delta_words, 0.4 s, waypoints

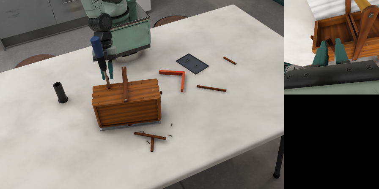R -205 748 874, 2 90 -43, 100 1 7, 21. Camera 920, -5 70 71, 100 8 0

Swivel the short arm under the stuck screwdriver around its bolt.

R right 4 away 1 tipaway 1 cw 2 close 1
